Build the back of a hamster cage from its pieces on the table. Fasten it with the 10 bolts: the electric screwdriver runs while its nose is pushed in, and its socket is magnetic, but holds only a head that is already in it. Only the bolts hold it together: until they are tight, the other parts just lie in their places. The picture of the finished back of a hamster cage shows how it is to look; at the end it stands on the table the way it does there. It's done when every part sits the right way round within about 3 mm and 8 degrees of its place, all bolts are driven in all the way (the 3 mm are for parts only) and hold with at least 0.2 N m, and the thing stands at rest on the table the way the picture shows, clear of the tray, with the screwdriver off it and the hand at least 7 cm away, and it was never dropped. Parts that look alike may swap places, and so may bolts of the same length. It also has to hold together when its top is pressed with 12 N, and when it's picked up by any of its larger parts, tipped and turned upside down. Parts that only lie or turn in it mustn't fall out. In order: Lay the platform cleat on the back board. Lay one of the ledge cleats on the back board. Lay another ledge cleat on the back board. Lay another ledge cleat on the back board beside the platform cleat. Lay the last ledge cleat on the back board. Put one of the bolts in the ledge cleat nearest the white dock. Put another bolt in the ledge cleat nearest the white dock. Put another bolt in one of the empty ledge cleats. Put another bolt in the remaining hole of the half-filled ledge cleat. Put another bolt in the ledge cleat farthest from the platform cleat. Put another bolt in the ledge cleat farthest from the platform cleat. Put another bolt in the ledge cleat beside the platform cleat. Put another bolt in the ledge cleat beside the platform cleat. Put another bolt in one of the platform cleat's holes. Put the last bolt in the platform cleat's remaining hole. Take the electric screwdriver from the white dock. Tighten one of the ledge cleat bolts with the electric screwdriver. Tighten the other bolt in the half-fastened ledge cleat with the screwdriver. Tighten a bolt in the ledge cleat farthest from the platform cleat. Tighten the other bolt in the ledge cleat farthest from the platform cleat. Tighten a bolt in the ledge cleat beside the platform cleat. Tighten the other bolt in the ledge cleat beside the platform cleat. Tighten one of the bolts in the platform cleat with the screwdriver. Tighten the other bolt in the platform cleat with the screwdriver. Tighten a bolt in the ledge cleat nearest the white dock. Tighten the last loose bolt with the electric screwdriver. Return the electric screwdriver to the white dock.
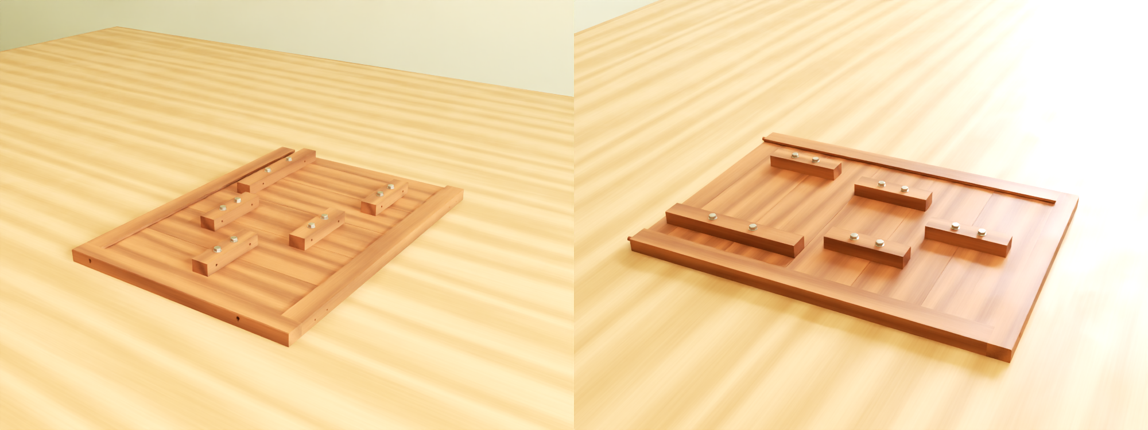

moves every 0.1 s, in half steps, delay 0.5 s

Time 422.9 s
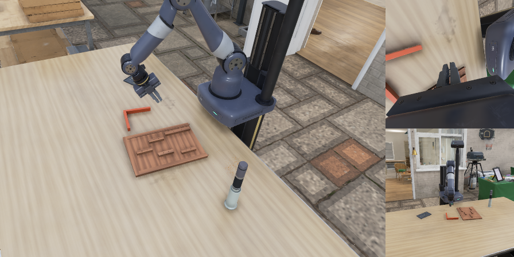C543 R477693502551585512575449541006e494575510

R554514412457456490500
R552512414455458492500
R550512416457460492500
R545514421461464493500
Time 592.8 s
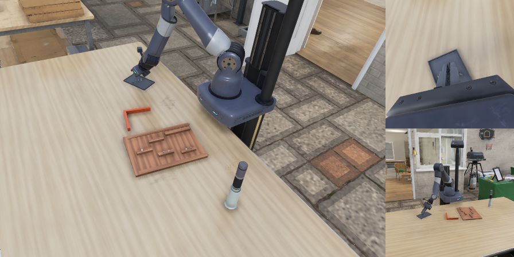C543 R437707577457575550562485577006e487582542

R525476406534424474500
R525476406535422476500
R525476406537420479500
R527476407539420483500
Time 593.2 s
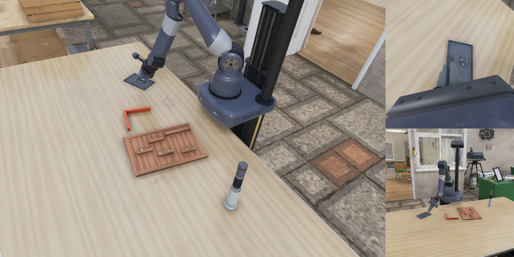C543 R443701556451577542504454589006e494573528

R527482407538422485500
R527488407538422485500
R527494407540420487500
R527500405540420489500
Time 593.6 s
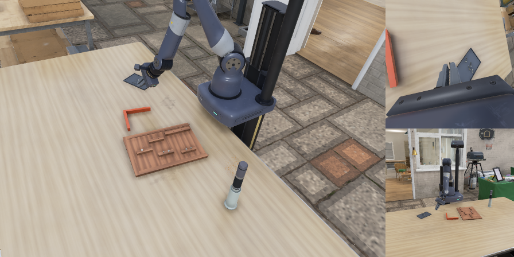C543 R448696536444577531448439560006e502568518

R527506405540420489500
R527510407541420491500
R527512405541420495500
R527514403540420499500
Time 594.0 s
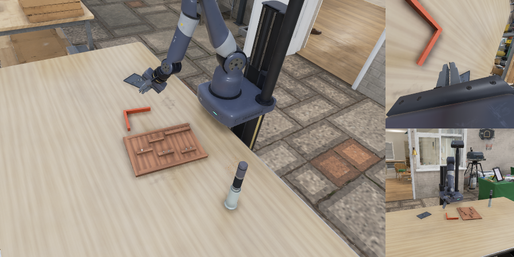C543 R453692518439576521423436509006e507565511

R527512405538422501500
R527512405540422503500
R527510405539424507500
R527512407537424509500
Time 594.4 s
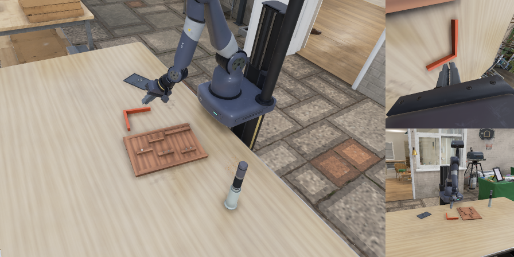C543 R460694494436577505438453438006e512566498

R526512411535428511500
R523514418531436512500
R519518430525446511500
R515520448519458509500
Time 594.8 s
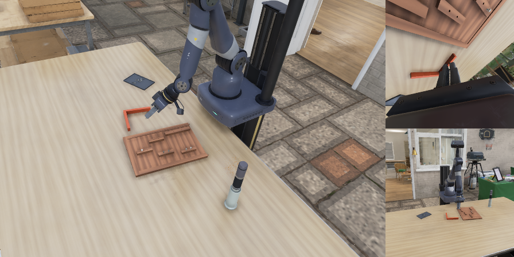C543 R465696476436577493479474406006e514568490

R511520465513472508500
R507520481507484505500
R503514492
R502508500500498500500
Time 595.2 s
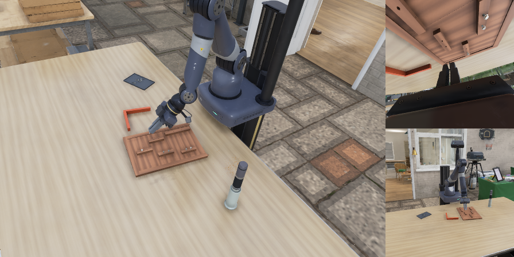C543 R471699456438575480532501405006e517572480

hold
hold
R500500502
hold
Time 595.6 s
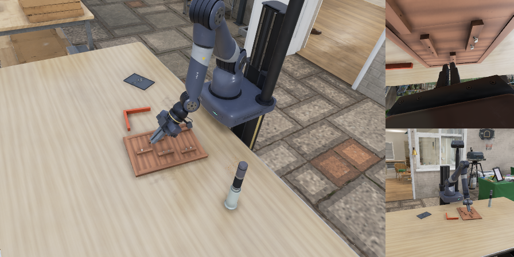C543 R473704448439575474553514416006e517577473

hold
hold
hold
hold
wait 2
